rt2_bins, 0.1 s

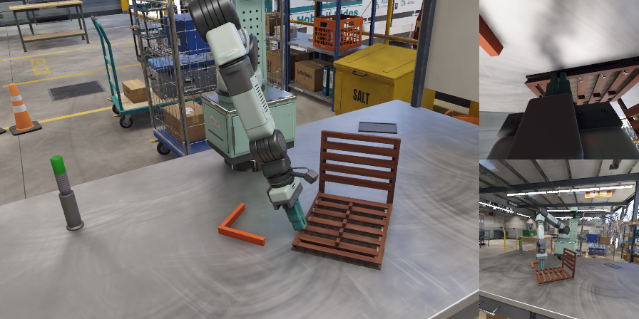R 449 -111 32, 28 22 -93, -62 79 0, 6. Camera 1164 -625 656, -80 40 -44, 47 88 -6

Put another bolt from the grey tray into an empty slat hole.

0 128 128 128 128 128 128 246
